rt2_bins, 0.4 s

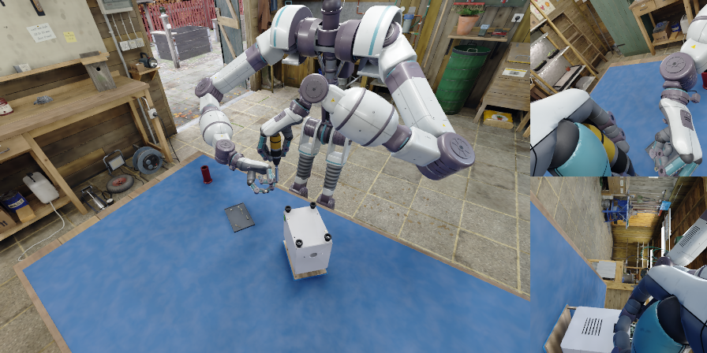R 530 26 164, 52 71 -47, -74 65 18, 0, tips 25 50 133, 28 67 135, 9 56 78. L 507 62 354, 1 0 -100, -76 65 0, 27, tips 22 -33 153, 34 -78 154, 9 -81 154. Base. Camera 1087 481 843, -60 -49 -64, -60 80 -5

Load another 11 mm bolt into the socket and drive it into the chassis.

0 118 153 149 158 91 145 254 128 128 128 128 128 128 128 128 128 128 128 127 128 128 128 231 128 128 128 128 128 128 128 128 128 128 128 128
